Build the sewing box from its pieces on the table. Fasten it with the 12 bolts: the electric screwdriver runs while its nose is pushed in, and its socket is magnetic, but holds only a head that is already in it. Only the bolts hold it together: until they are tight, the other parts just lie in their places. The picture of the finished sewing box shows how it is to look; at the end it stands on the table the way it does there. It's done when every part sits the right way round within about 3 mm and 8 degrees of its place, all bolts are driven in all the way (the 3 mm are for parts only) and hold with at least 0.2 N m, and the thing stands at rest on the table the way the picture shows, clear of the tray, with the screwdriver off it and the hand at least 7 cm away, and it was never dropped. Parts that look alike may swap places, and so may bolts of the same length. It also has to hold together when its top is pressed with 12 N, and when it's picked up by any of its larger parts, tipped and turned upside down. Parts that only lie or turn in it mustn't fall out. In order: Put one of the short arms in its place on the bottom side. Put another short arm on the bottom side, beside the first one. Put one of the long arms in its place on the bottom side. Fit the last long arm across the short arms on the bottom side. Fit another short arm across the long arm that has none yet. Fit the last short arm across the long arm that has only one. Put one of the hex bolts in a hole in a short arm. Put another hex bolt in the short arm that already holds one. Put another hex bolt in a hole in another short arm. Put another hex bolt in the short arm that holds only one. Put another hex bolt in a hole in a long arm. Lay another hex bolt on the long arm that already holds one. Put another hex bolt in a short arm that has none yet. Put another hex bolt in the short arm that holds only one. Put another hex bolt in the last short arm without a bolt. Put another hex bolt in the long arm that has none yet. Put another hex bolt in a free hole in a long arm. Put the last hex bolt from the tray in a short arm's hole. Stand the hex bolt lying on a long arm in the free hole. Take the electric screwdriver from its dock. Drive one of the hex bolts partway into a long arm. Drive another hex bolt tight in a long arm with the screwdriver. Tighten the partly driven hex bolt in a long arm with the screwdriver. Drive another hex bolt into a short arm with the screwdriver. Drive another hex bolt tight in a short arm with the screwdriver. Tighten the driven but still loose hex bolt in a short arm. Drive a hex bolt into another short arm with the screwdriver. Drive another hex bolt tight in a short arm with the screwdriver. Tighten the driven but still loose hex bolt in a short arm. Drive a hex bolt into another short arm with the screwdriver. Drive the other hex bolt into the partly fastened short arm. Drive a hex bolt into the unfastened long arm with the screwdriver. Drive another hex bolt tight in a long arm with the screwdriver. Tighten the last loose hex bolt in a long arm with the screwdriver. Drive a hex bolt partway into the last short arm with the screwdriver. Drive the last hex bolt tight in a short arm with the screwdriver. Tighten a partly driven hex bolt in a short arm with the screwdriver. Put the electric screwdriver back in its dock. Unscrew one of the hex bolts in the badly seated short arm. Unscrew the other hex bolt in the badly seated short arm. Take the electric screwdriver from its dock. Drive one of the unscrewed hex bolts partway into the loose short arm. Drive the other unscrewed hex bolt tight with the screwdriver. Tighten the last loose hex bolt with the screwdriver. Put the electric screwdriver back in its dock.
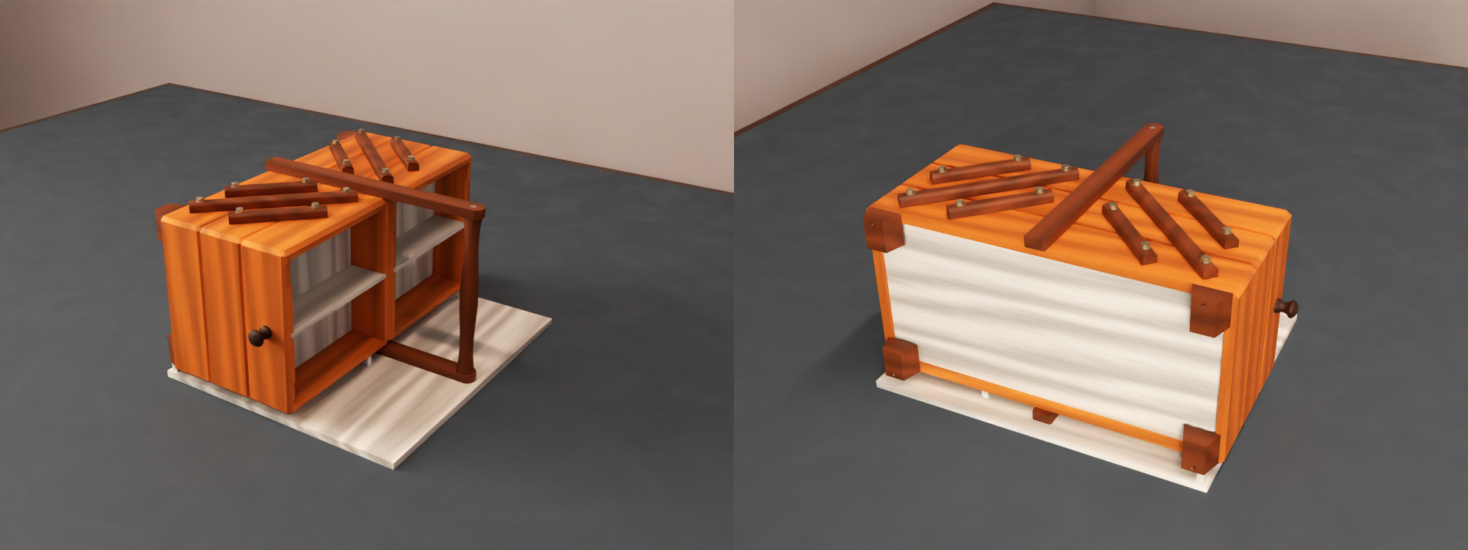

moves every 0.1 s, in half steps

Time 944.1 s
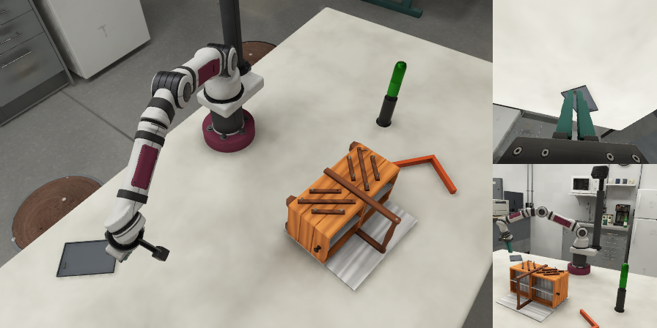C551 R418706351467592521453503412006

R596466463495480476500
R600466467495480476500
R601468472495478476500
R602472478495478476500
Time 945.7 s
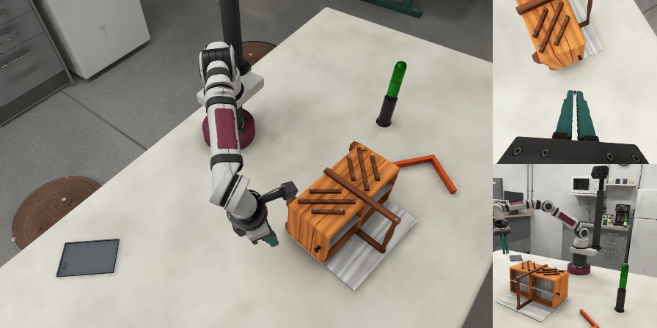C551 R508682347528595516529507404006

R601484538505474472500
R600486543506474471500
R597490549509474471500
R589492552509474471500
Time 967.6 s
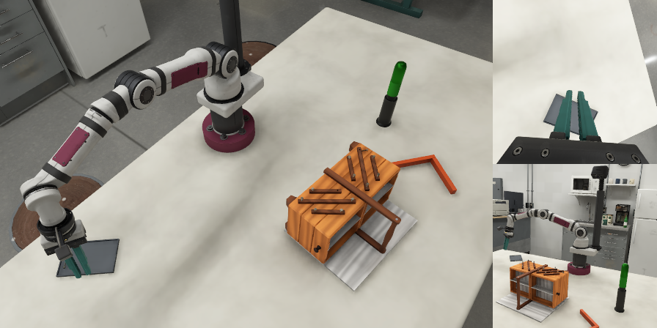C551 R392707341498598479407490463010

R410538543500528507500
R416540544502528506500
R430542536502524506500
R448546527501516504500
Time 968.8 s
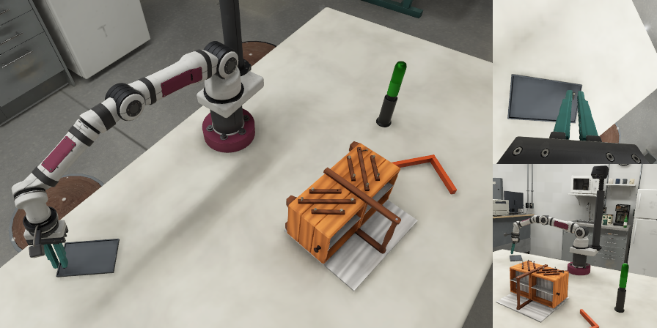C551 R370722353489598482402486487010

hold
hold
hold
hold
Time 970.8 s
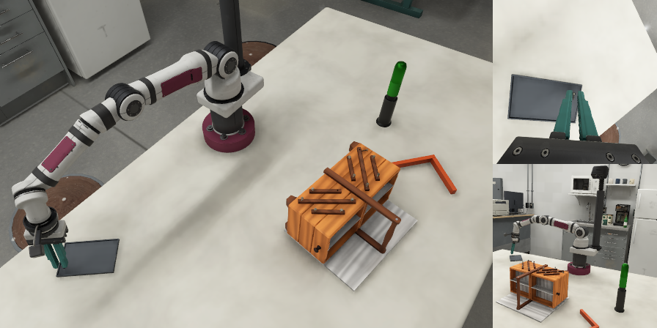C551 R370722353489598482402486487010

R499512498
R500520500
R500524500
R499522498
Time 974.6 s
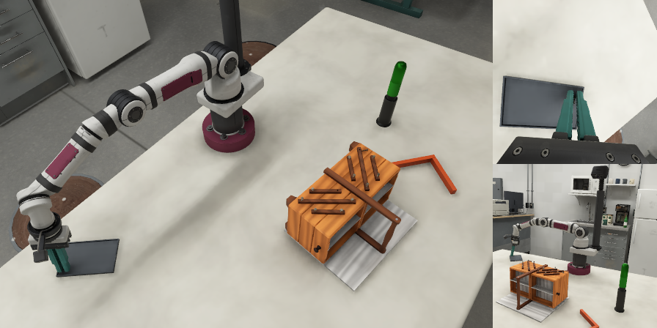C551 R370727352488598482402486487006

R514476505502490499500
R525470511505480496500
R540470518506468495500
R554474523507456493500
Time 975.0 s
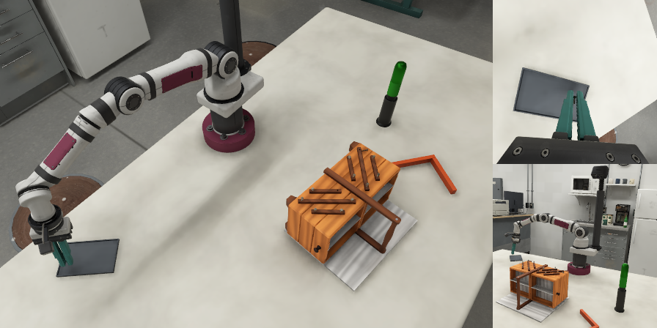C551 R374722354491598483404487476006

R564480530509448491500
R571492533507446490500
R572504534506446488500
R561514530505454489500
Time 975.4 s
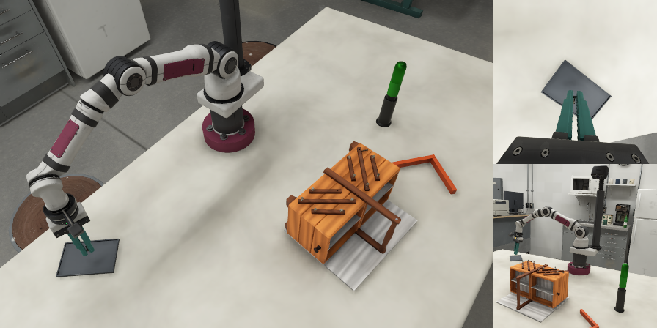C551 R387719360502599486418493442006

R548520525503462490500
R532520517501474492500
R520516510501486494500
R509510506502494496500
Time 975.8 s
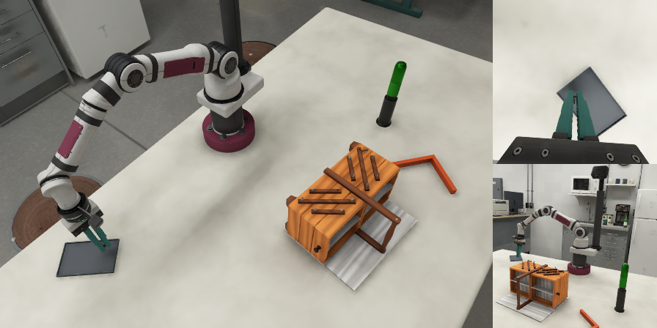C551 R396723365511599489435499424006

hold
hold
hold
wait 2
R502504499
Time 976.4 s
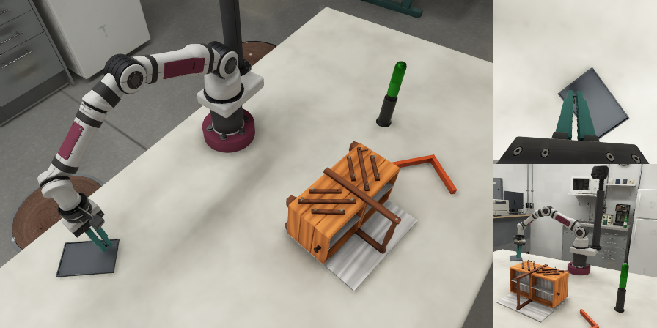C551 R397724365512599490436500423006

R502510499
R502514499
R500514500
R500512500
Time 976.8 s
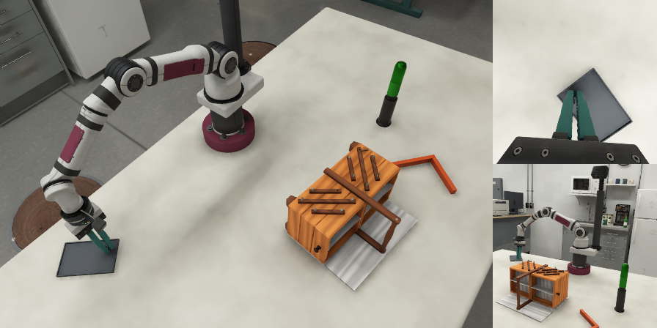C551 R397726365512599490436500423006

R498508501
hold
R500500500500500500514
R500500500500500500504
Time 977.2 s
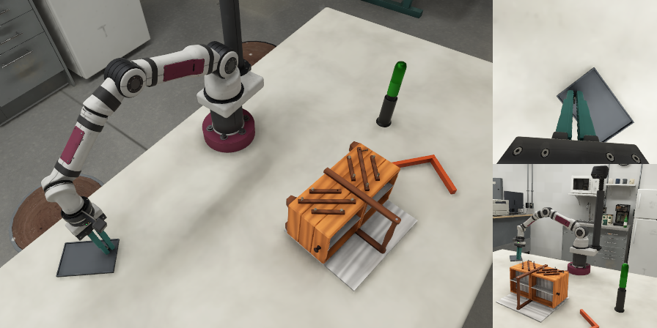C551 R397727365512599490436500423007

hold
R500500500
hold
hold
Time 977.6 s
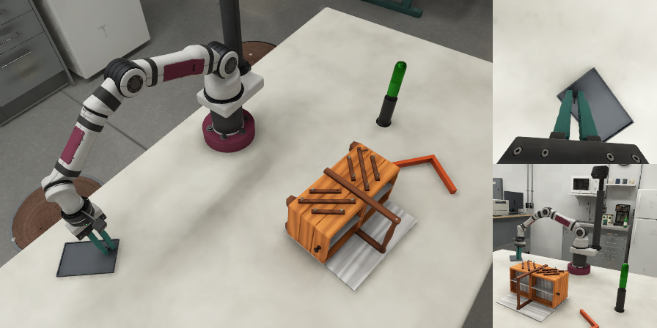C551 R397727365512599490436500423010

hold
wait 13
R500498500
R500494500501500502500
R500486500504498505500
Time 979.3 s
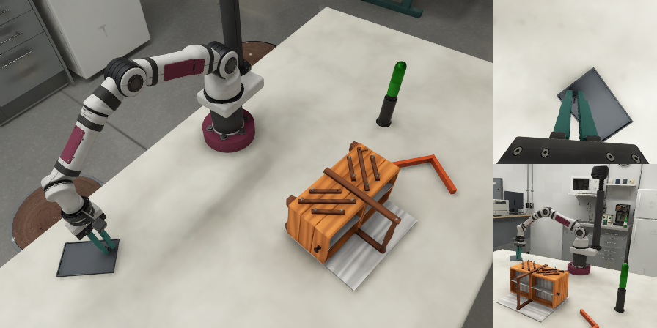C551 R397726365511599491436500423010

R500476500509498509500
R500470503517496513500
R499468506525496521500
R496470505532496531500
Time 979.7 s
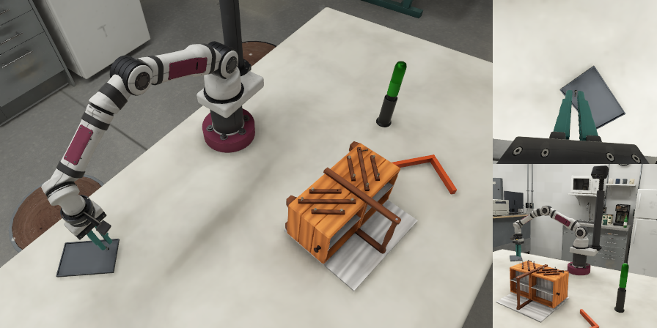C551 R397720366499600504438503422010

R494476505537498537500
R494488505535500541500
R495500504533502545500
R496508501528500542500
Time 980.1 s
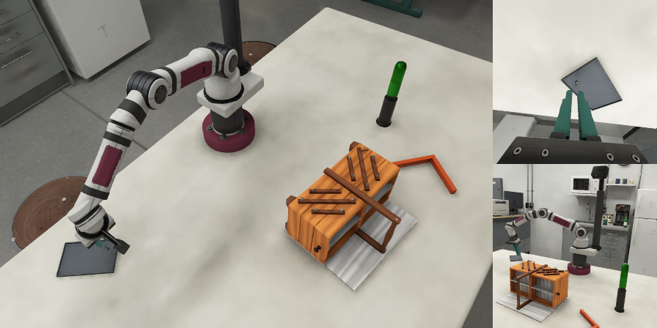C551 R396718366469591528437503423010

R496516498520500535500
R499520498513500525500
R500518500508500514500
R498512501505500506500
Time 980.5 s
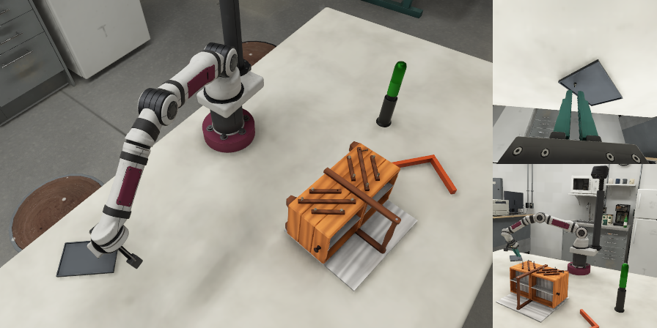C551 R395722366456582536436500423010

hold
hold
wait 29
R500502500
R498508501
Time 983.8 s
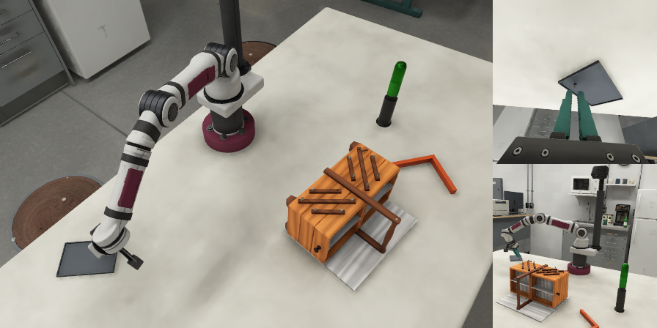C551 R395722366456582536437500423010

R500514503500502500500
R498520504
R497522502
R498518501
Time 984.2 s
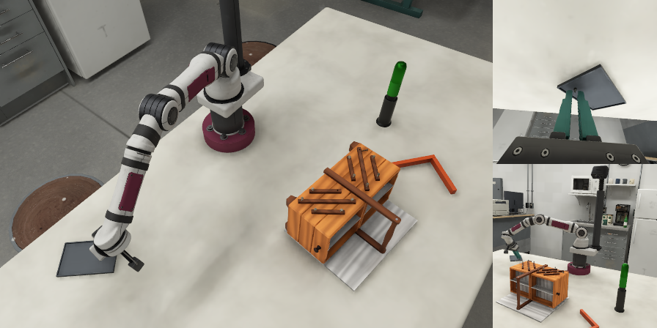C551 R395726367456582537436500423010

R501510502
R500504500
hold
R500502500500500500496
hold
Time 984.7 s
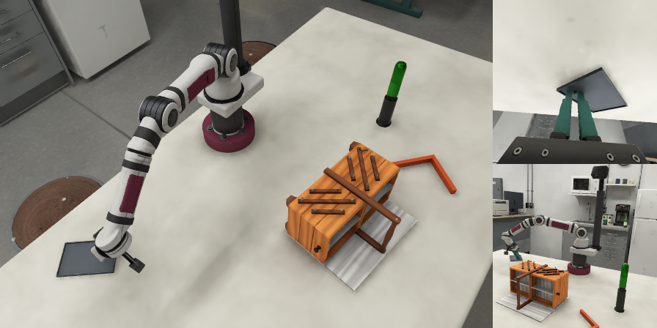C551 R395727367456582537436500423010

hold
R500502500500500500497
hold
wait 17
R500500500
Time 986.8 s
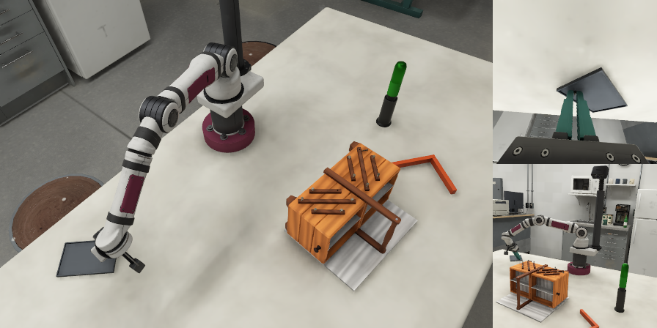C551 R395727367456582537436500423006

R501498502
R503494500
R505484496
R508474494499500498500
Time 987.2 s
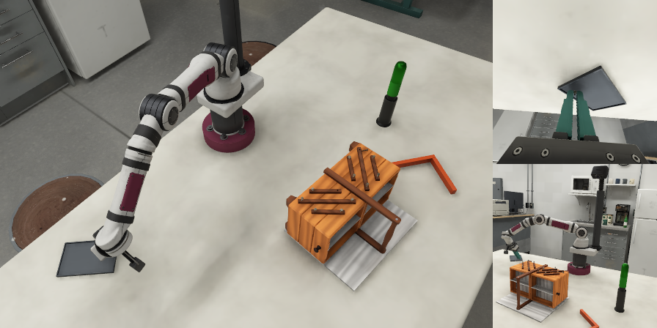C551 R395725366456582536436500423006

R521464488496496495500
R534456478497492492500
R551452468496490488500
R567450464495486484500
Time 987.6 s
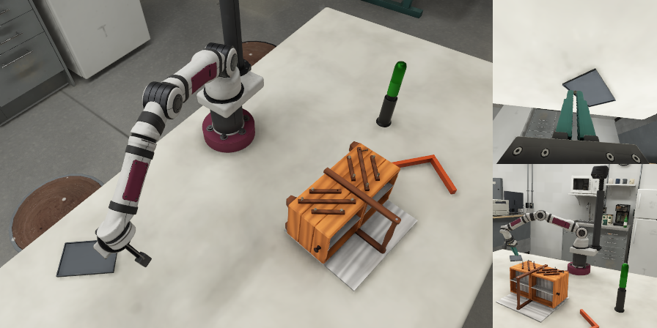C551 R404715361460586531441501419006

R581452461494482482500
R586456462495482479500
R592462463495482476500
R596468465495480476500
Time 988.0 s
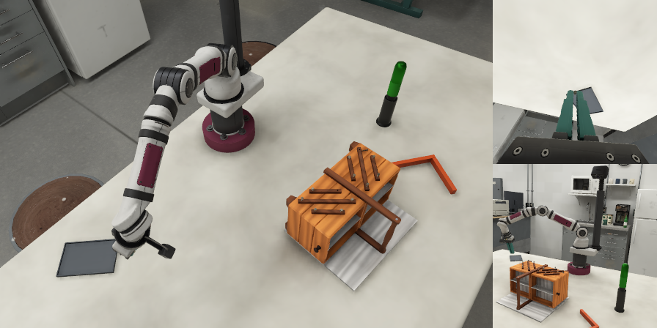C551 R423706353469592522454506412006

R597470470495478476500
R594470474497478475500
R596468475497476475500
R597466477497476475500
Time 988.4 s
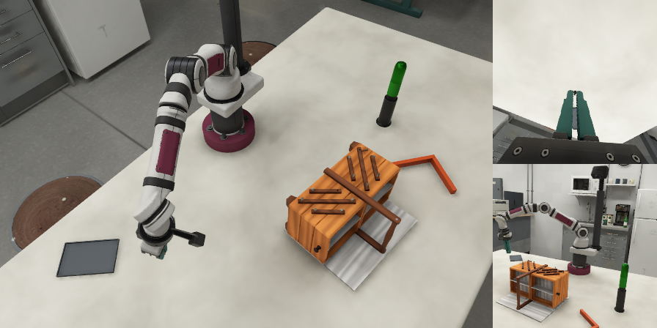C551 R444699348481597516471510405006

R602466483498476474500
R603468492498476474500
R603470499497474472500
R603474507499474471500
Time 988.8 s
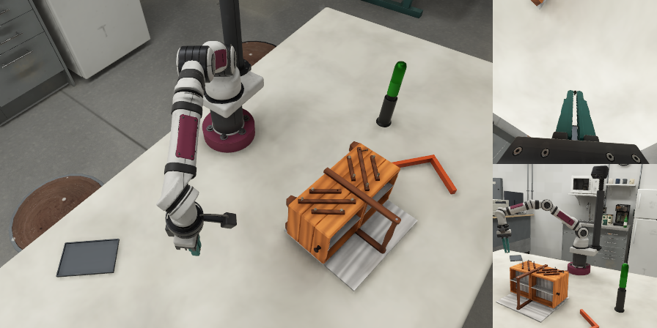C551 R465692347497599512491512401006

R605474508500474473500
R603474509500474473500
R602474515501472470500
R602474522501472470500
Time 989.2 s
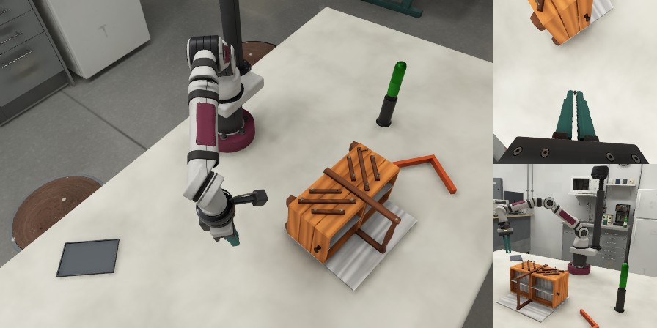C551 R487687350514598513514511402006

R604474528502474472500
R605476533503474470500
R602478535503472470500
R599480537505472469500
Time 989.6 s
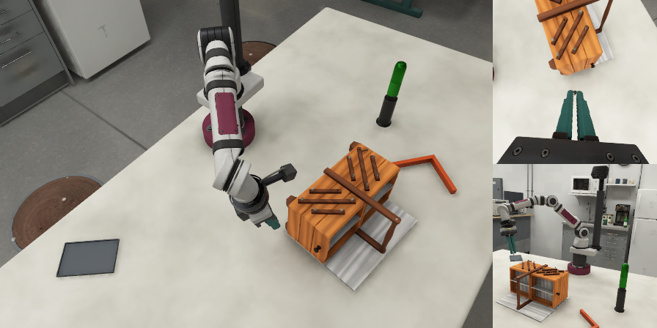C551 R509682357529594519535508407006

R595484543505474469500
R591490548507474468500
R591492550509474469500
R589496554509474469500
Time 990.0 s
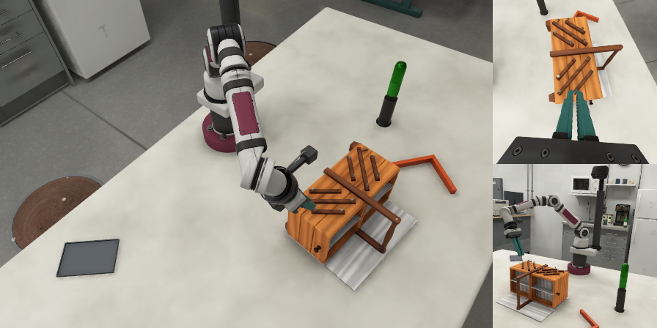C551 R526680366542586529552504414006

R584502558511478470500
R574510558513480473500
R557520548514484478500
R540524535513490483500
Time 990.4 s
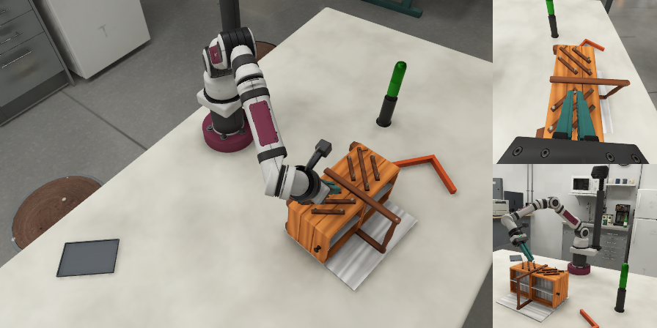C551 R543682378552573544565500424006

R524522522509494491500
R511516512
R502508503502500499500
hold
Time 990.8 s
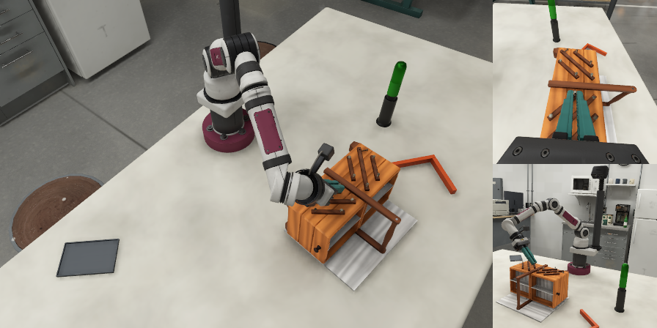C551 R545685380553570547566500425006

hold
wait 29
R501502502502500499500
R501506502503500498500
R500506500
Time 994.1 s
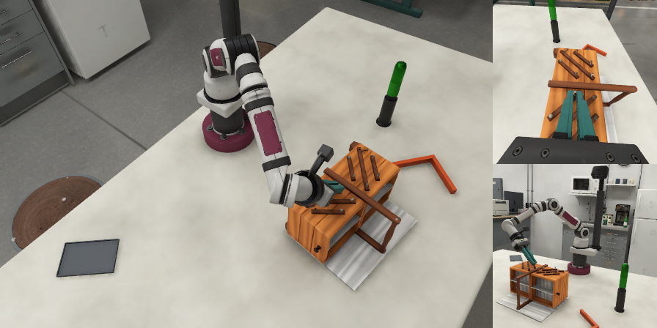C551 R545686381554569548566501425006

R499504498
hold
hold
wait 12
R500500500497500500500
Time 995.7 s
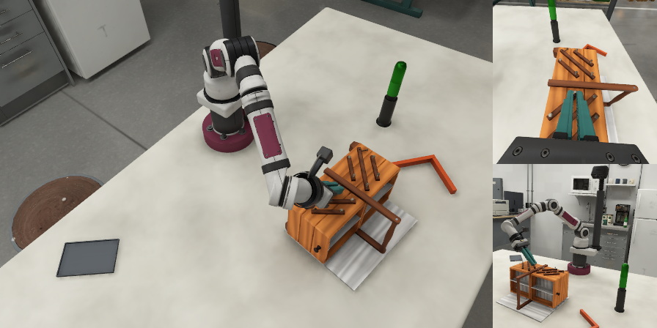C551 R545686380554569548566501425006

R497500500494500499500
hold
hold
hold
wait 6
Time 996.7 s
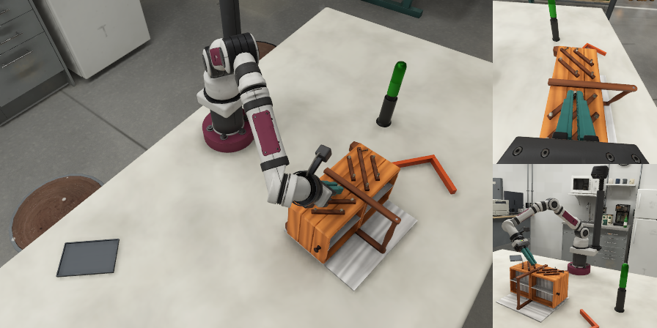C551 R544686380554570547566499425006

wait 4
R500502500
R502506499
R502506499499500498500
R500504500496500498500
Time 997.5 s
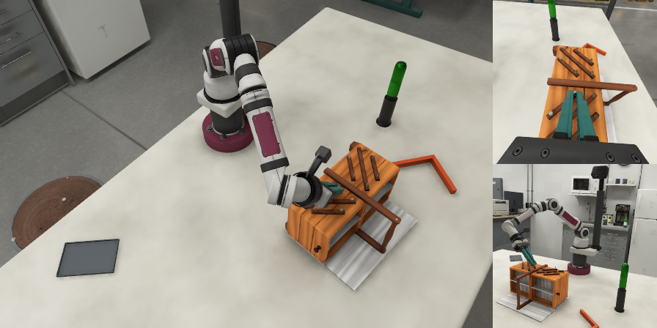C551 R545687380555569546566498425006

R500504500494500499500
hold
R500500500497500500500
hold
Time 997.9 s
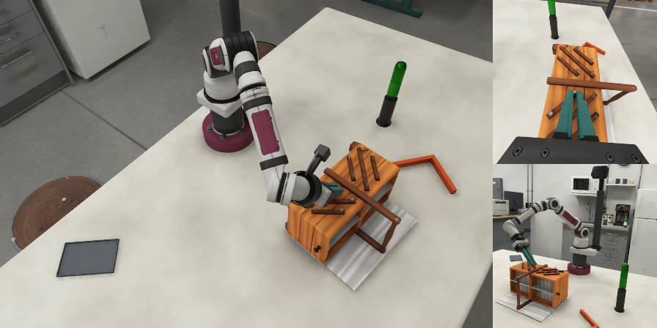C551 R545687380555570544566495425006

hold
hold
hold
hold
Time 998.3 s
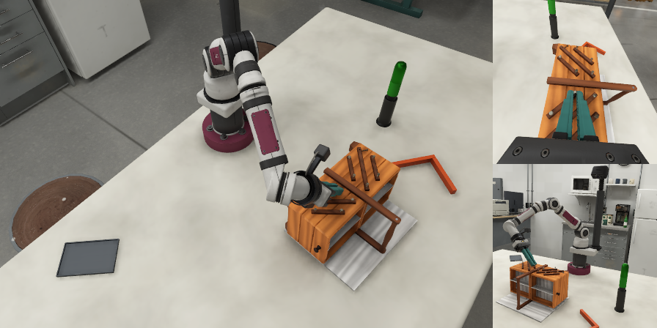C551 R544687380555571544566495425006

hold
hold
hold
hold
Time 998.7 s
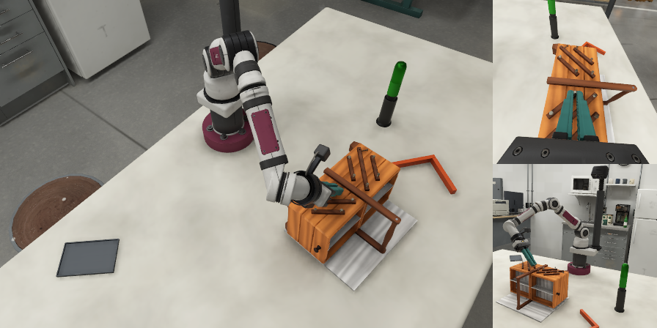C551 R545687380555571544566495425006

hold
hold
hold
hold
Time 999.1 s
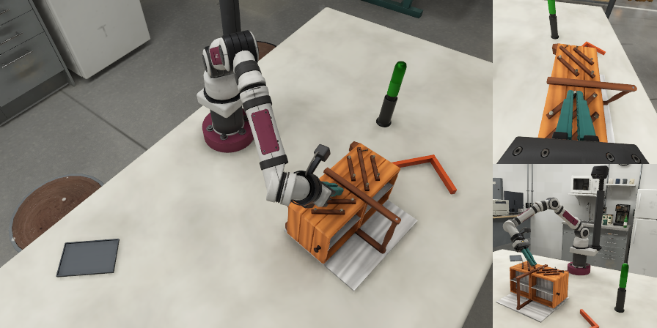C551 R545687380555571544566495425006

R500500500502500503500
R500498500506500508500
R501498502506500508500
hold
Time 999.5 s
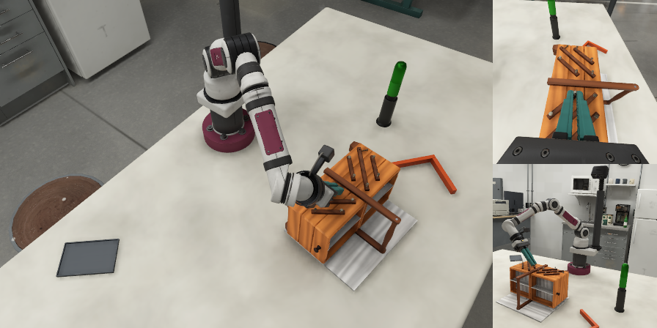C551 R545687380552572546566500425006

hold
hold
hold
hold
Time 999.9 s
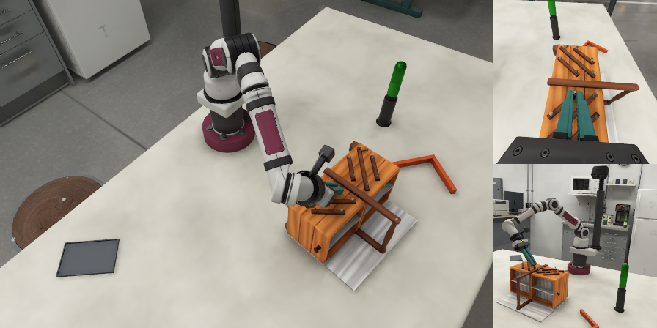C551 R545687380552572546566500425006

hold
hold
hold
hold
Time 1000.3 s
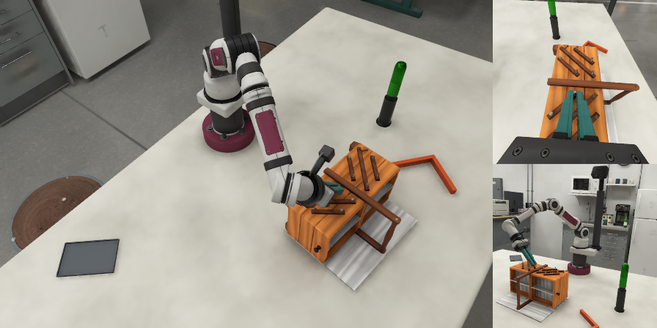C551 R545687380552572546566500425006

hold
hold
hold
R500500500500500500504
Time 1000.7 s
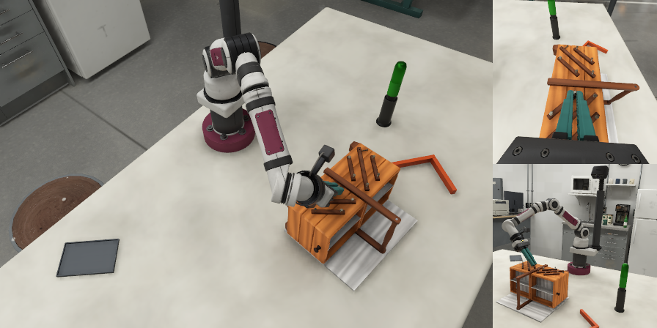C551 R545687380552572546566500425006

hold
hold
hold
hold
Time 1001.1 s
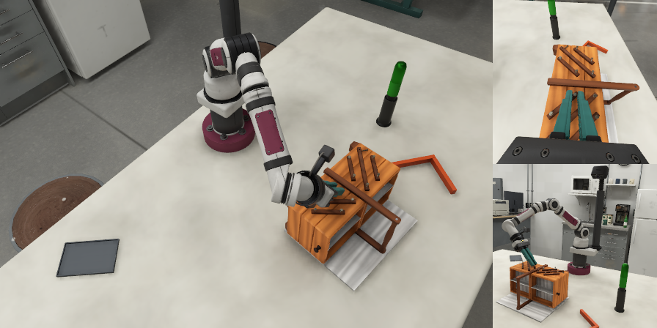C551 R545687380552572546566500425010

hold
hold
hold
hold
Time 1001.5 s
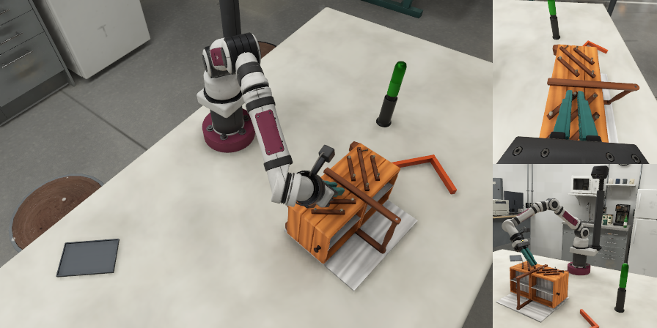C551 R545687380552572546566500425010

hold
hold
hold
hold
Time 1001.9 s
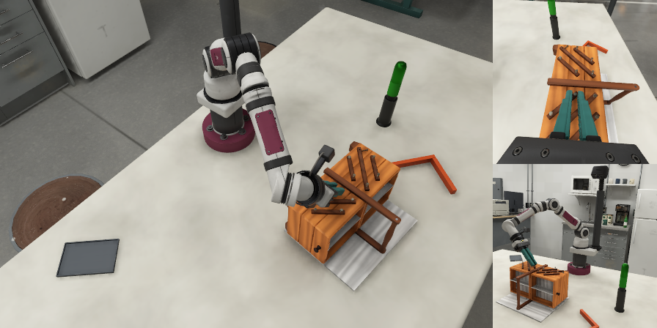C551 R545687380552572546566500425010

hold
hold
hold
hold
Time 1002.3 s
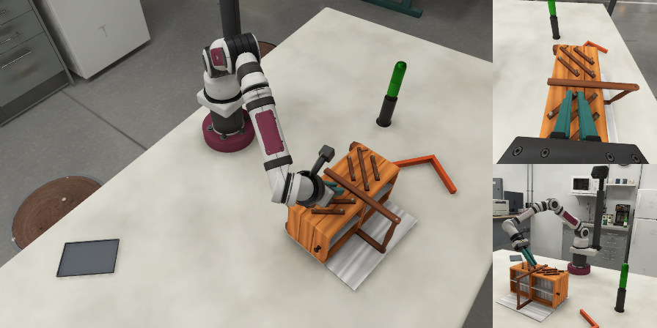C551 R545687380552572546566500425010

hold
hold
hold
hold
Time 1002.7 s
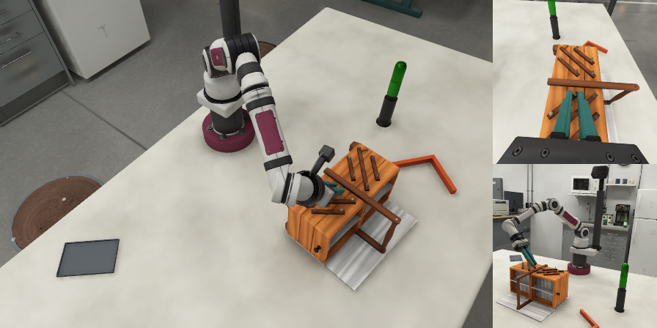C551 R545687380552572546566500425010

hold
hold
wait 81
R500498500
R500494500
